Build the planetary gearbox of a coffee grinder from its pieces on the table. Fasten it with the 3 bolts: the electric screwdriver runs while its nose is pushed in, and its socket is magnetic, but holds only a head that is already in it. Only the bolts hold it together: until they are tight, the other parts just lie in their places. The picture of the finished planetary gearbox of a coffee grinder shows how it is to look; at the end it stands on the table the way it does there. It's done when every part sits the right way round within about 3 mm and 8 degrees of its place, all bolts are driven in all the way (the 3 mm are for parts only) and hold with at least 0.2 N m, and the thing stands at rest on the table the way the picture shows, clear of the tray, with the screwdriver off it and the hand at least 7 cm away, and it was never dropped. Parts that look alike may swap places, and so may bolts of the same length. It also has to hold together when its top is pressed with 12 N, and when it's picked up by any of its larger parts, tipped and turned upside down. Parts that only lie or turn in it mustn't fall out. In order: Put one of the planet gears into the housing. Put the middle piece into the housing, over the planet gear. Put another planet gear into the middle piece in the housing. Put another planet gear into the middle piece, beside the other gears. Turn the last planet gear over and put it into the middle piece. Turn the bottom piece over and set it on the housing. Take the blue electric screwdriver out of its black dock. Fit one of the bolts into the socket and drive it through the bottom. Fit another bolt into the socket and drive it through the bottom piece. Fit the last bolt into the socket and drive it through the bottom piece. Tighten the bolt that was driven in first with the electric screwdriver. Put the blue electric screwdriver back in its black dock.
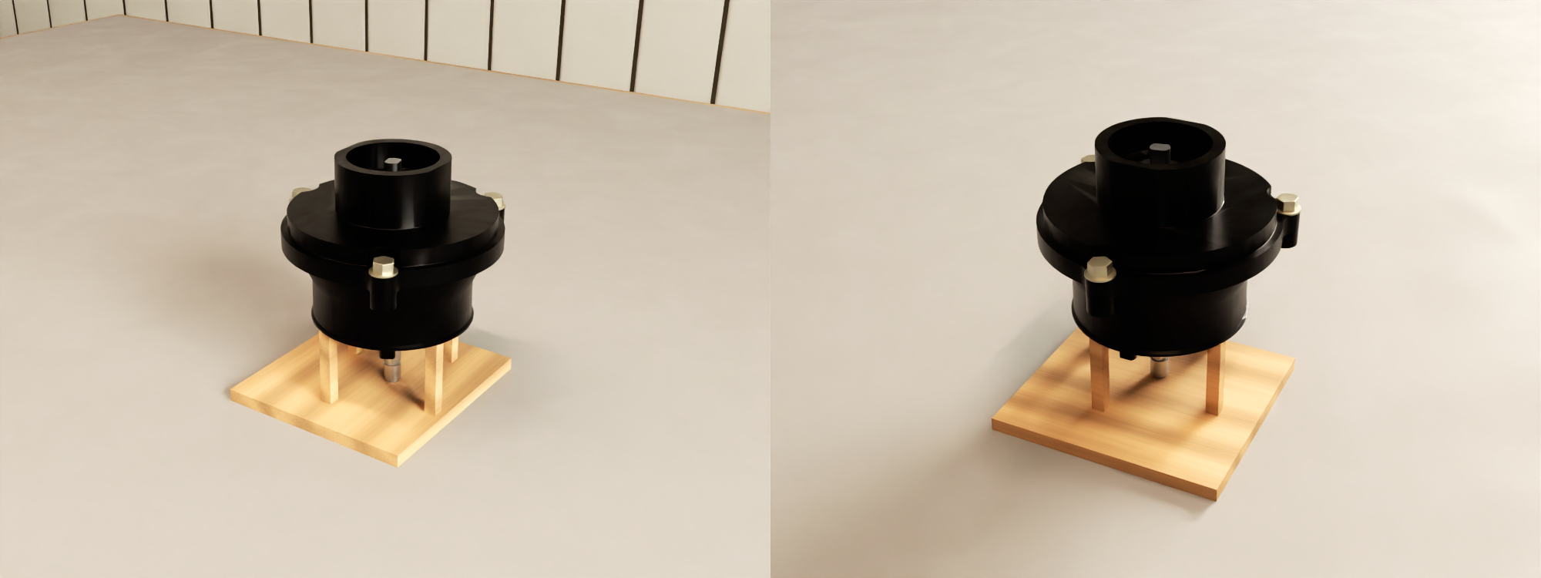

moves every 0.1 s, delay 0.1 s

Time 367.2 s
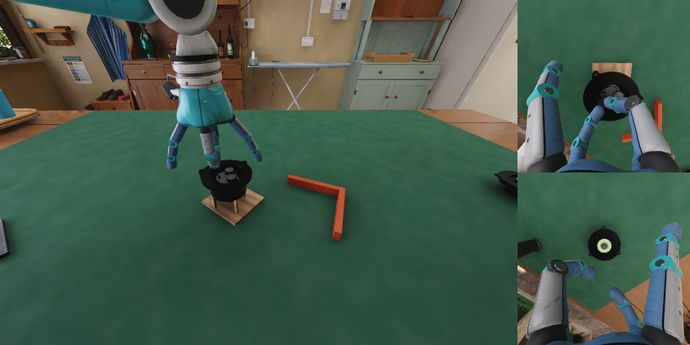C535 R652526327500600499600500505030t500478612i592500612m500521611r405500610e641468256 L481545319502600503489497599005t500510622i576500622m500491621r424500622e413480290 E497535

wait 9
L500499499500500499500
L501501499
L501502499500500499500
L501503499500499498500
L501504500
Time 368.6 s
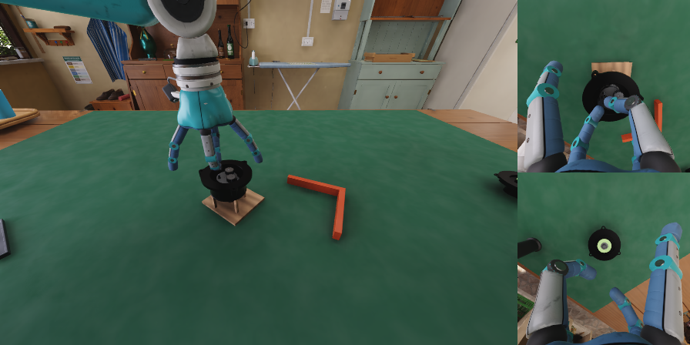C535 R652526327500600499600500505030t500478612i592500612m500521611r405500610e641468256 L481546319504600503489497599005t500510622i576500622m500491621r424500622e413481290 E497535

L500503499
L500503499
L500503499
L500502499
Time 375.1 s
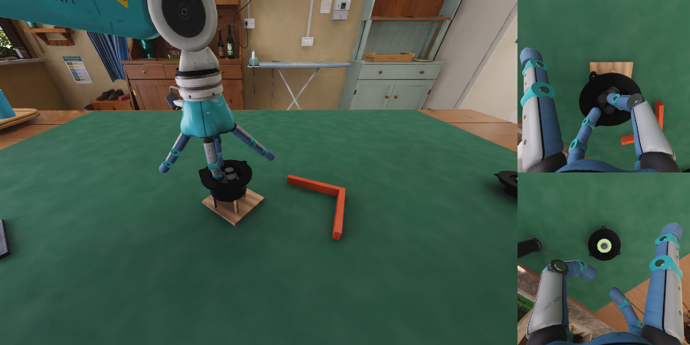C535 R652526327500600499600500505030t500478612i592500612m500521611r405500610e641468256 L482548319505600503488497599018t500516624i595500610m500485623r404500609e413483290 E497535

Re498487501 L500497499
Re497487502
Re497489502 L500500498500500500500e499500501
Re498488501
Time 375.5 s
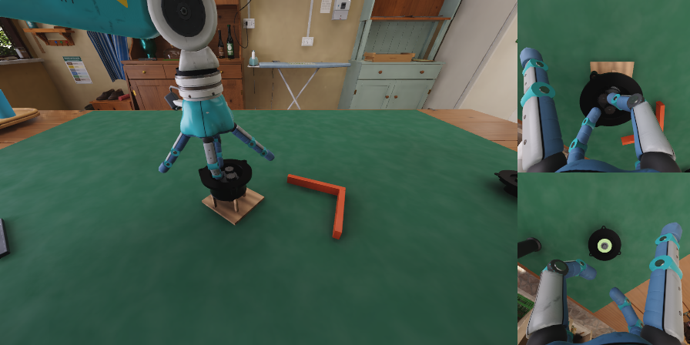C535 R652526327500600499600500505030t500478612i592500612m500521611r405500610e640462257 L482548319505600503488497599018t500516624i595500610m500485623r404500609e413483290 E497535

Re497489502
Re496489503
Re496489503
Re496489503
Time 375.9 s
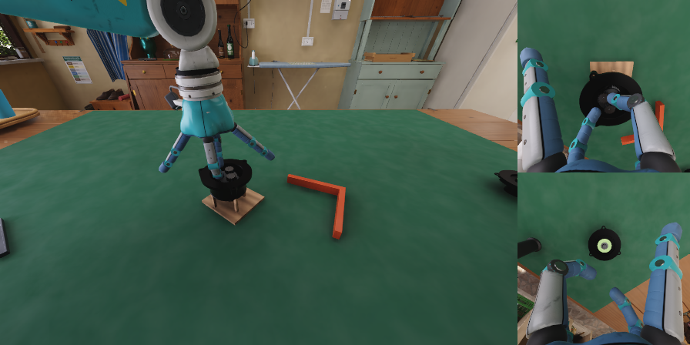C535 R652526327500600499600500505030t500478612i592500612m500521611r405500610e638457258 L482548319505600503488497599018t500516624i595500610m500485623r404500609e413482290 E497535

Re496490503 L500498499
Re495489504
Re495489504
Re495490504
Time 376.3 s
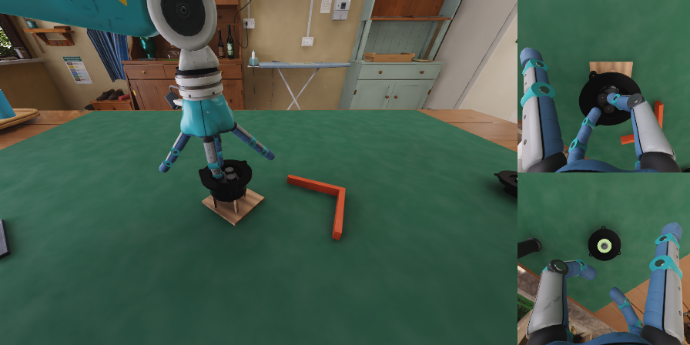C535 R652526327500600499600500505030t500478612i592500612m500521611r405500610e636453259 L482548319505600503488497599018t500516624i595500610m500485623r404500609e413482290 E497535

Re494489505
Re493489505
Re493490506
hold
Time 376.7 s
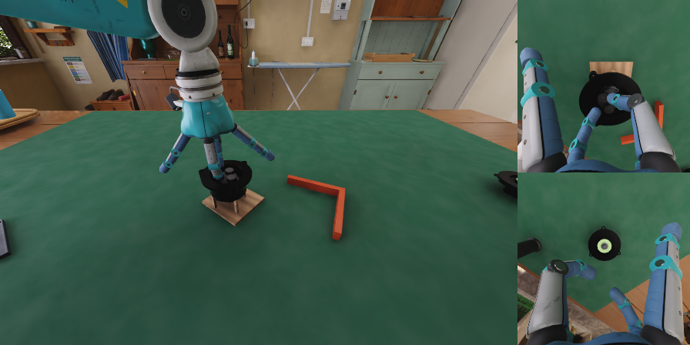C535 R652526327500600499600500505030t500478612i592500612m500521611r405500610e634448262 L482549319505600503488497599018t500516624i595500610m500485623r404500609e413482290 E497535

hold
hold
hold
hold
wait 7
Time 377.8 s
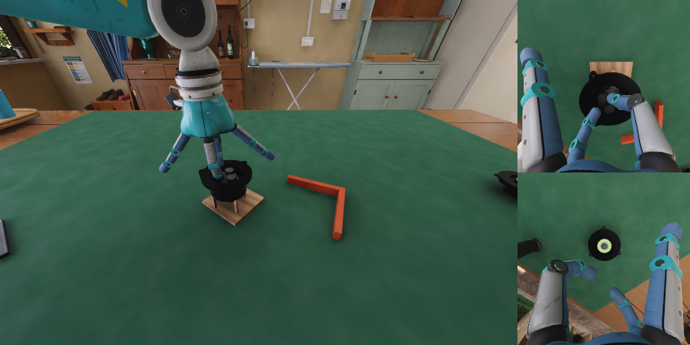C535 R652526327500600499600500505030t500478612i592500612m500521611r405500610e633447262 L482548319505600503488497599018t500516624i595500610m500485623r404500609e413482290 E497535

hold
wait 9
Rt500499501m500502502r499500499
Rt500491507i499500500m500510508r503500502
Rt500475513i491500506m500528514r512500508
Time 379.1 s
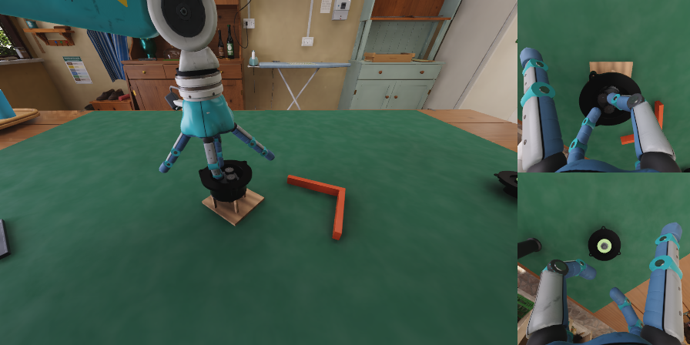C535 R652526327500600499600500505031t500477612i592500612m500522612r405500610e633447262 L482548319505600503488497599018t500516624i595500610m500485623r404500609e413482290 E497535

Rt500462511i484500509m500543511r518500511
Rt500463505i485500508m500541505r517500509
Rt500472499m500528498r510500504
Ri497500500m500513497r503500500
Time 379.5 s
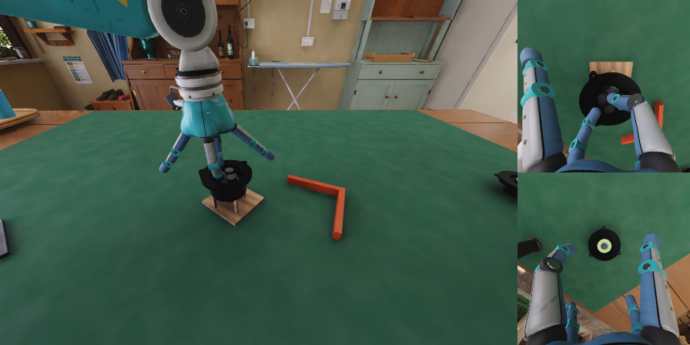C535 R652526327500600499600500505114t500438625i573500624m500565625r426500624e633447262 L482548319505600503488497599018t500516624i595500610m500485623r404500609e413482290 E497535

Ri501500498r499500498
Ri503500497r497500497
Ri504500497
hold
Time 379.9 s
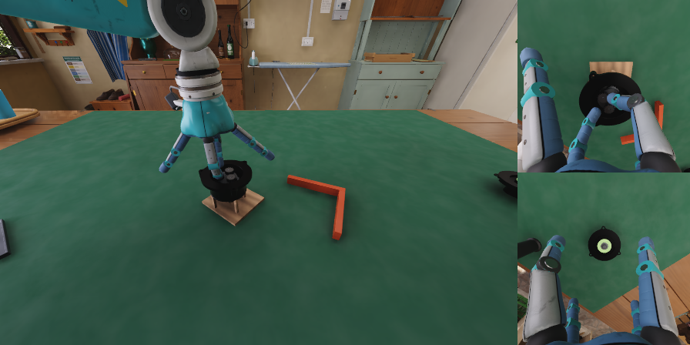C535 R652526327500600499600500505126t500427623i570500626m500573623r430500625e633447262 L482548319505600503488497599018t500516624i595500610m500485623r404500609e413482290 E497535

hold
hold
Rr499500500
hold
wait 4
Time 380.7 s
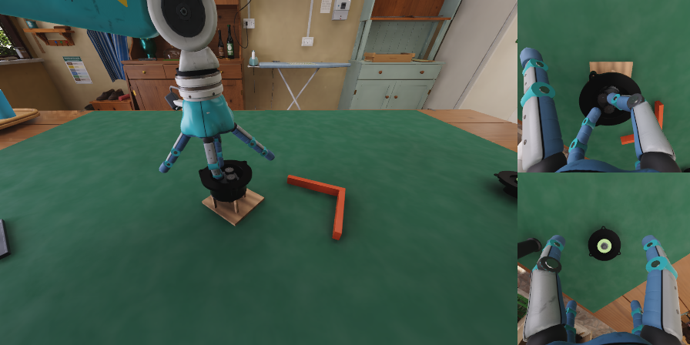C535 R652526327500600499600500505126t500427623i573500623m500573623r427500623e633447262 L482548319505600503488497599018t500516624i595500610m500485623r404500609e413482290 E497535

hold
hold
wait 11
R500499499t500502501i497500501m500497501r503500501 L500497499
R499501500500499500500t500508503i489500504m500489504r511500504 L500493500500500499500
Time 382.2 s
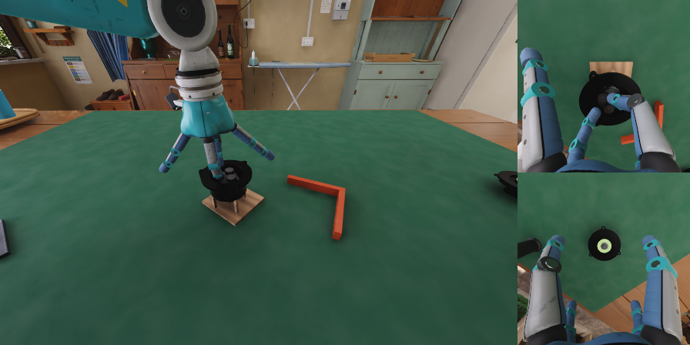C535 R652526327500600499600500505126t500427623i573500623m500573623r427500623e633447262 L482548319505600503488497599018t500516624i595500610m500485623r404500609e413482290 E497535

R498505500t500513504i482500505m500481505r519500505 L498486499501502496500
R499513501501498500500t500517504i474500505m500473505r526500505 L494477497502505491500
R499518501501497500500t500510502i483500503m500483503r517500503e502513503 L491468496503508486500
R499518500500497500500t500509500i484500500m500484500r515500500 L489462495504511481500
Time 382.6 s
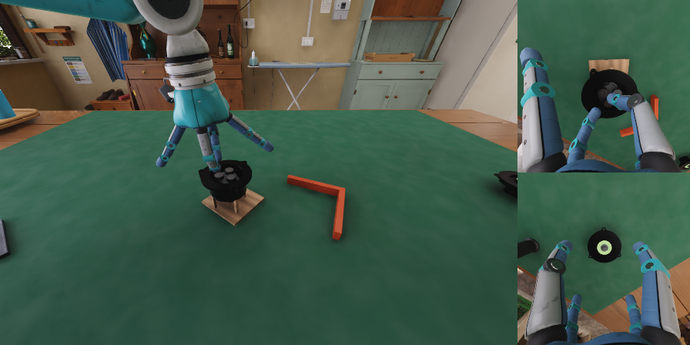C535 R651530327500600500600500507103t500440627i557500628m500556628r443500628e633448263 L481543319512599504492497600018t500516624i595500610m500485623r404500609e408480289 E497535

R500515500500498500500t500507499i489500499m500489499r511500499e503513501 L488459494505513477500
R499508500t500508499i490500498m500490498r510500498 L488457493506514475500
R500503499t500509497i491500496m500491496r510500496 L489456493508514475500
R499500500t500502496i507500495m500507495r493500495 L488457494509512476500
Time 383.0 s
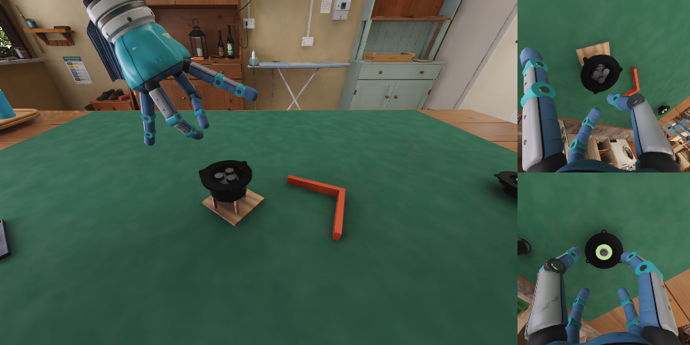C535 R651537328500600500600500510075t500451627i540500628m500539628r460500628e634454264 L477526317545589507508489599018t500516624i595500610m500485623r404500609e389479280 E497535

Rt500491497i518500497m500519497r482500497 L487459495509511476500
Rt500483498i525500498m500526498r475500498 L487461495510511476500
Rt500487499m500519499 L487461494512510475500
Rt500492500 L486459493513509475500
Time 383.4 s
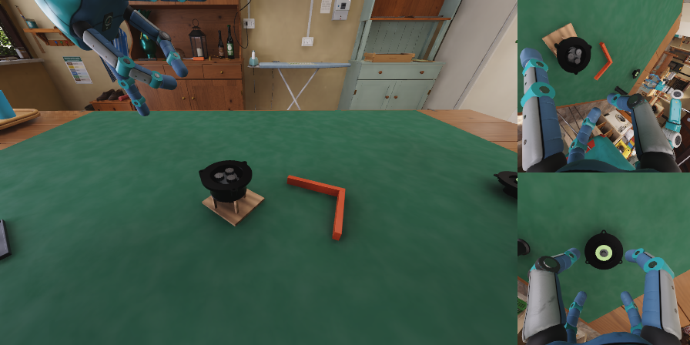C535 R651538328500600500600500510085t500449624i547500624m500547624r453500624e634454265 L473510315572569507517472595018t500516624i595500610m500485623r404500609e375483268 E497535

Rt500497500 L486459493514508475500
L486460494514506475500
Rr499500500 L487461495514505476500
L489462495513504478500
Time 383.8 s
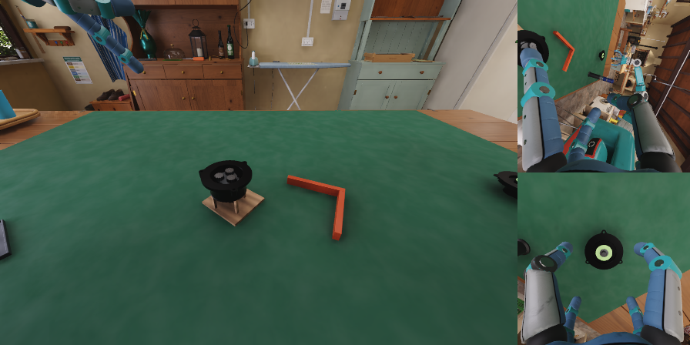C535 R651538328500600500600500510110t500438623i561500623m500561623r439500623e634454265 L466489312595532508512445583018t500516624i595500610m500485623r404500609e369493257 E497535

L491467495511503481500
L494477497508502486500
L497486498505501492500
hold
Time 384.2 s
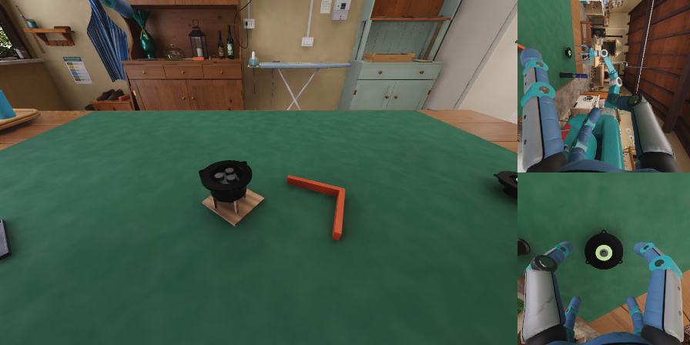C535 R651538328500600500600500510110t500438623i561500623m500561623r438500623e634454265 L462475311600503506498430572018t500516624i595500610m500485623r404500609e371503254 E497535

hold
hold
hold
hold
L500498499
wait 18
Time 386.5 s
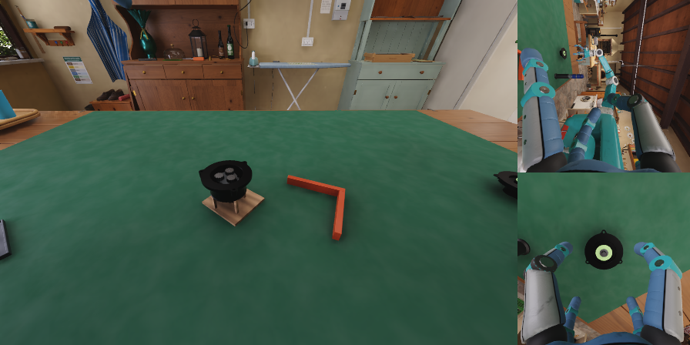C535 R651538328500600500600500510110t500438623i561500623m500561623r438500623e634454265 L462474310600500506496429571018t500516624i595500610m500485623r404500609e371504254 E497535

R500499499
R500505499500499500500
R500511499
R500518500
R500524500
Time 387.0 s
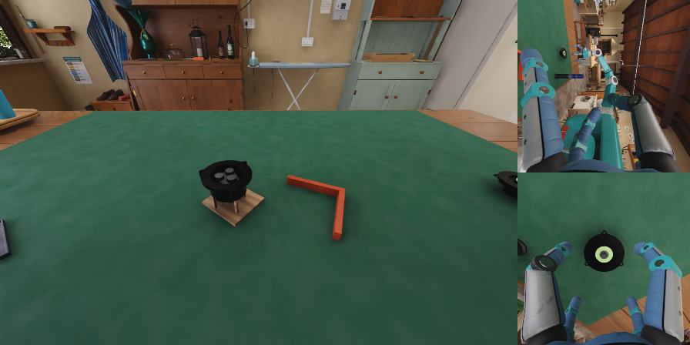C535 R651540328500600500599500511110t500438623i561500623m500561623r438500623e634456265 L462474310600500506496429571018t500516624i595500610m500485623r404500609e371504254 E497535

R500528499
R500529498
R501528499
R501527500
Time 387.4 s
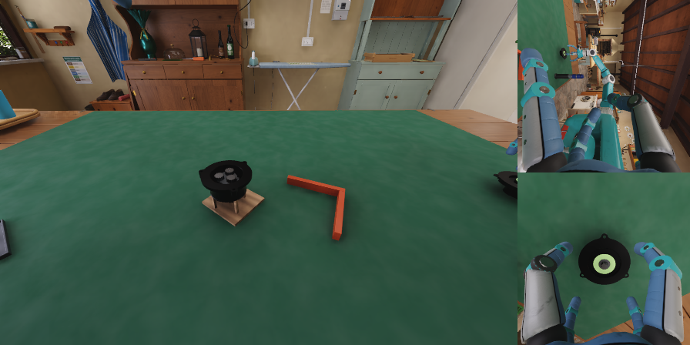C535 R651555328500600499599500511110t500438623i561500623m500561623r438500623e632463269 L462474310600500506496429571018t500516624i595500610m500485623r404500609e371504254 E497535

R500523500
R500517500
R500510499
R499506499
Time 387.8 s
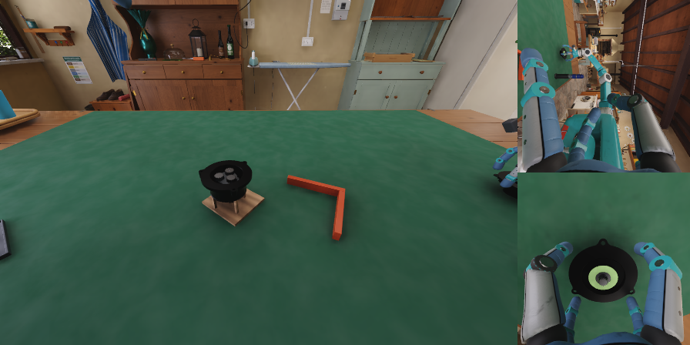C535 R651564328500600499599500511110t500438623i561500623m500561623r438500623e631470271 L462474310600500506496429571018t500516624i595500610m500485623r404500609e371504254 E497535

hold
R500499499
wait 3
Rt500506500i495500500m500495500r505500500
hold
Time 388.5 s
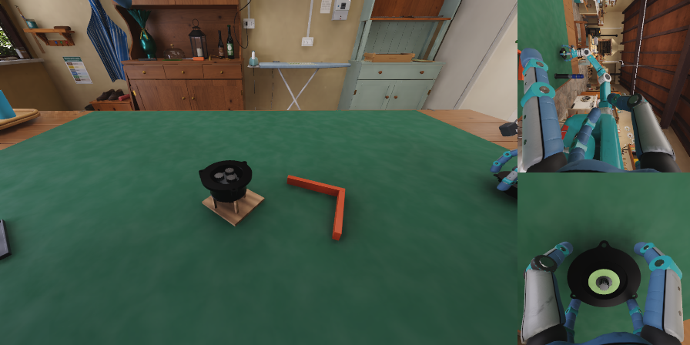C535 R651566328500600500599500511110t500438623i561500623m500561623r438500623e630472272 L462474310600500506496429571018t500516624i595500610m500485623r404500609e371504254 E497535

Ri495500500m500495500r505500500
Ri495500500m500495500r505500500
Rt500501500i495500500m500495500r505500500
Rt500501500i495500500m500495500r505500500
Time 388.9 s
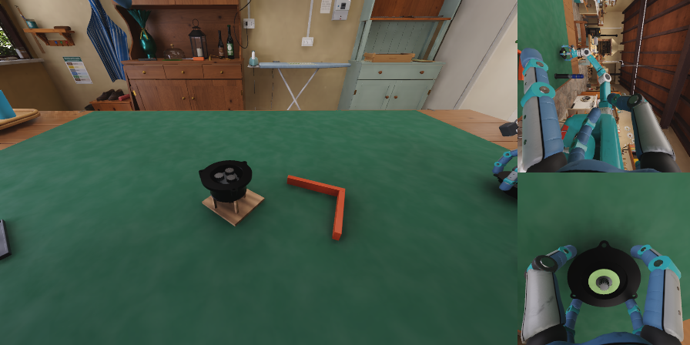C535 R651566328500600500599500511098t500444623i555500623m500555623r445500623e630472272 L462474310600500506496429571018t500516624i595500610m500485623r404500609e371504254 E497535

Rt500503500i495500500m500499500r501500500
Rt500504500i499500500
Rt500504500
Rt500504500
Rt500507500i486500500m500485500r514500500
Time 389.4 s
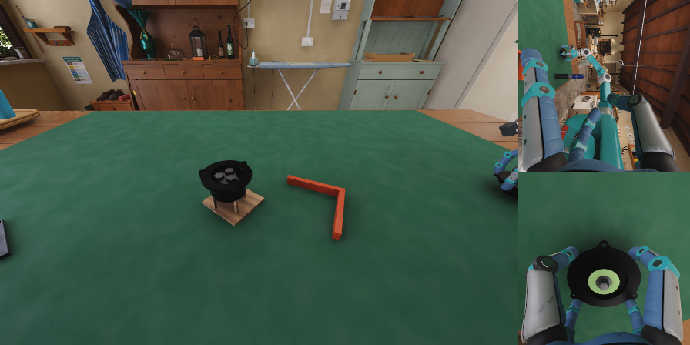C535 R651566328500600500599500511094t500447623i553500623m500555623r445500623e630472272 L462474310600500506496429571018t500516624i595500610m500485623r404500609e371504254 E497535

Rt500517499i472500496m500471497r528500497
Rt500525497i461500492m500460493r539500493
Ri464500492m500465493r536500493
hold
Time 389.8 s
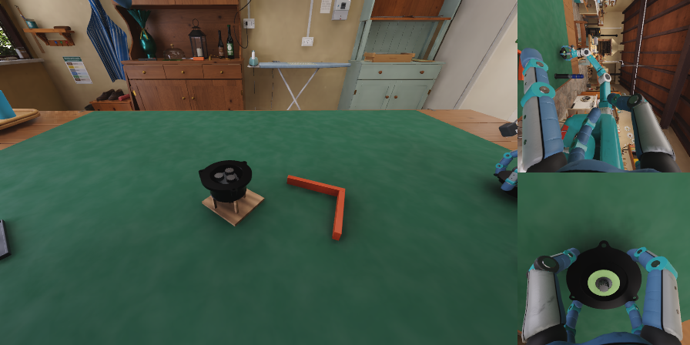C535 R651566328500600500599500511087t500449623i549500623m500550623r450500623e630472272 L462474310600500506496429571018t500516624i595500610m500485623r404500609e371504254 E497535

R500496499
R500493499
R501489499
R501488499
R500488500r535499493
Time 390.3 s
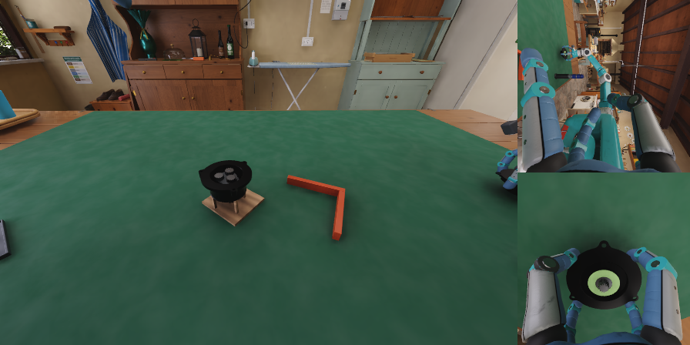C535 R651564328500600500599500511087t500449623i549500623m500550623r450500623e631470271 L462474310600500506496429571018t500516624i595500610m500485623r404500609e371504254 E497535

R500491500i465499492r535499493
R500495499i465499492r535499493
Ri465499492r535499493
Ri465499492r535499493
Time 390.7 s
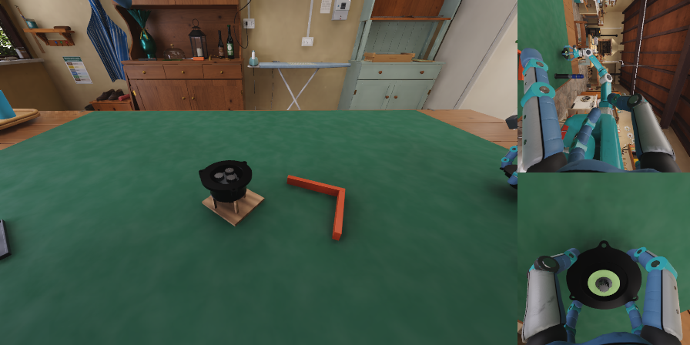C535 R651562328500600500599500511087t500449623i549500623m500550623r450500623e631469271 L462474310600500506496429571018t500516624i595500610m500485623r404500609e371504254 E497535

Ri465499492r535499493
Ri465499492r535499493
Ri465499492r535499493
Ri465498492r535498493
Ri465498492r535498493
Ri465498492r535498493
Ri465498492r535498493
Ri465498492r535498493
Ri465498492r535498493
Ri465498492r535498493
Ri465498492r535498493
Ri465497492r535497493
Ri465497492m501466493r535497493
Ri465497492m501466493r535497493
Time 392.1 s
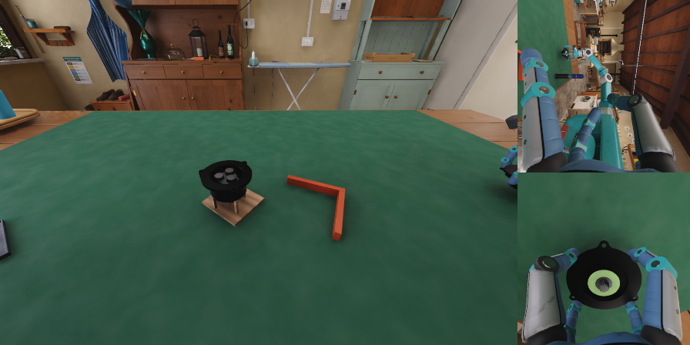C535 R651562328500600500599500511087t500449623i549500623m500550623r450500623e631469271 L462474310600500506496429571018t500516624i595500610m500485623r404500609e371504254 E497535

Ri465497492m501466493r535497493
Ri465497492m501466493r535497493
Ri465497492m501466493r535497493
Ri465497492m501466493r535497493
Ri465497492m501466493r535497493
Ri465497492m501466493r535496493
Ri465496492m501466493r535496493
Ri465496492m501466493r535496493
Ri465496492m501466493r535496493
Ri465496492m501466493r535496493
Ri465496492m501466493r535496493
Ri465496492m501466493r535496493
Rt500524496i465496492m501467493r535496493
Ri465496492m501467493r535496493
Ri465496492m501467493r535496493
Ri465496492m501467494r535496493
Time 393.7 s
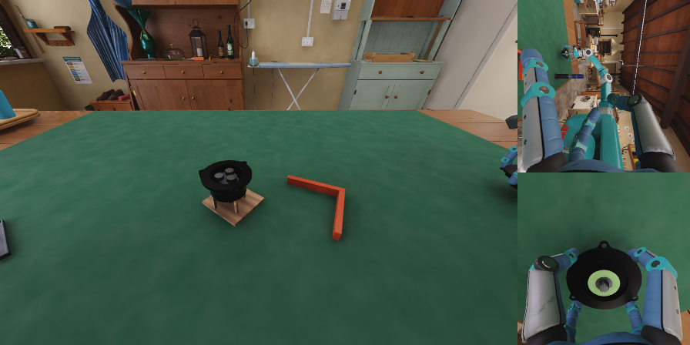C535 R651562328500600500599500511087t500449623i549500623m500550623r450500623e631469271 L462474310600500506496429571018t500516624i595500610m500485623r404500609e371504254 E497535

Ri465496492m501467494r535495493
Ri465496492m501467494r535495493
Ri465495492m501467494r535495493
Ri465495492m501467494r535495493
Ri465495492m501467494r535495493
Ri465495492m501467494r535495493
Ri465495492m501467494r535495493
Ri465495492m501467494r535495493
Ri465495492m501467494r535495493
Ri465495492m501467494r535495493
Ri465495492m501467494r535495493
Ri465495492m501467494r535495493
Ri465495492m501467494r535495493
Ri465495492m501467494r534495493
Ri465495492m501467494r534495493
Ri465495492m501467494r534495493
Ri465495492m501468494r534495493
Ri465495492m501468494r534495493
Ri465495492m501468494r534495493
Ri464495492m501468494r534495493
Ri464495492m501468494r534495493
Ri464495492m501468494r534495493
Ri465495492m501468494r534494493
Ri465495492m501468494r534494493
Ri465494492m501468494r534494493
Ri464494492m501468494r534494493
Ri464494492m501468494r534494493
Ri464494492m501468494r534494493
Ri464494492m501468494r534494493
Ri464494492m501468494r534494493
Ri464494492m501468494r534494493
Ri464494492m501469494r534494493
Ri464494491m501469494r534494493
Ri464494491m501469494r534494493
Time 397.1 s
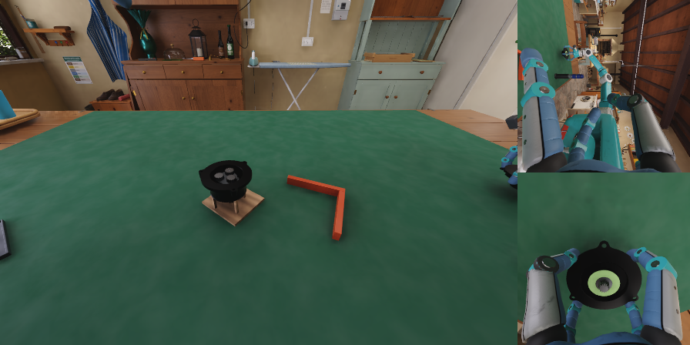C535 R651562328500600500599500511087t500450623i549500623m500550623r450500623e631469271 L462474310600500506496429571018t500516624i595500610m500485623r404500609e371504254 E497535

Ri464494491m501469494r534494493
Ri464494492m501469495r534494494
Ri464494492m501469495r534494494
Ri464494492m501469495r534494493
Ri464494491m501469494r534494493
Ri464494491m501469494r534494493
Ri464494491m501469494r534494493
Ri464494491m501469494r534494493
Rt500524497i464494492m501469495r534494494
Ri464494492m501469495r534494494
Ri464494492m501469495r534494493
Ri464494492m501469495r534493493
Ri464494491m502469494r534493493
Ri464494491m502469494r534493493
Ri464494492m502469495r534493494
Ri464494492m502469495r534493494
Ri464493492m502469495r534493494
Ri464493491m502469494r534493493
Ri464493491m502470494r534493493
Ri464493492m502470495r534493494
Ri464493492m502470495r534493494
Ri464493492m502470495r534493494
Ri464493491m502470495r534493493
Ri464493491m502470495r534493493 Lt500508503i499500501m500492503r503500503
Ri464493491m502470495r534493493 Lt500526505i492500506m500473505r510500508
Ri464493491m502470495r534493493 Lt500545503i483500511m500454503r518500512
Ri464493491m502470495r534493493 Lt500546497i480500511m500451497r520500512
Ri464493491m502470495r534493493 Lt500533494i485500508m500465494r515500508
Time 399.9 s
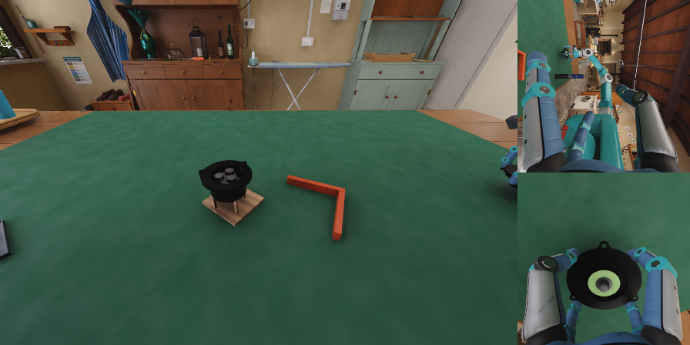C535 R651562328500600500599500511087t500450623i549500623m500550623r450500623e631469271 L462474310600500506496429571064t500540629i588500615m500463629r412500615e371504254 E497535

Ri464493491m502470495r534493493
Ri464493491m502470495r534493493 Lm500492497
Ri464493491m502470495r534493493
Ri464493491m502470495r534493493
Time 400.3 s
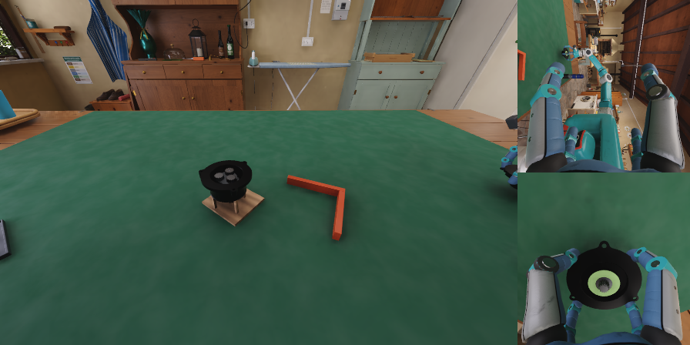C535 R651562328500600500599500511087t500450623i549500623m500550623r450500623e631469271 L462474310600500506496429571126t500572623i573500623m500429623r426500623e371504254 E497535

Ri464493491m502470495r534493493
Ri464493491m502470495r534493493
Ri464493491m502470495r534493493
R499495499i464493491m502470495r534493493
R497491499500500501500i464493491m502471495r534493493e499493500
R489485499500500503500i464493491m502471495r534492493 Le501504501
